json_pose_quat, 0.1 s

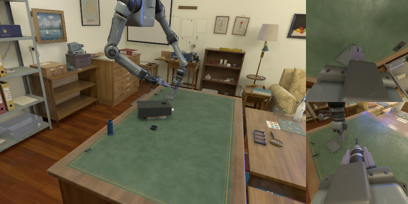R 250 66 238, 51 75 -42, 85 -50 15, 37. L 277 293 104, -15 -10 -98, -69 -70 18, 2. Base. Camera 742 -1447 750, -34 85 -40, 92 39 5
{"right": {"position": [0.250, 0.066, 0.238], "rotation": [0.210, -0.709, -0.455, -0.496], "gripper": 0.037}, "left": {"position": [0.277, 0.293, 0.104], "rotation": [0.075, 0.920, -0.382, -0.050], "gripper": 0.002}, "base": [0.000, 0.000, 0.000]}

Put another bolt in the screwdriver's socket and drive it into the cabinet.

{"right": {"position": [0.250, 0.071, 0.237], "rotation": [0.217, -0.699, -0.452, -0.510], "gripper": 0.027}, "left": {"position": [0.291, 0.284, 0.112], "rotation": [0.073, 0.962, -0.255, -0.068], "gripper": 0.000}}
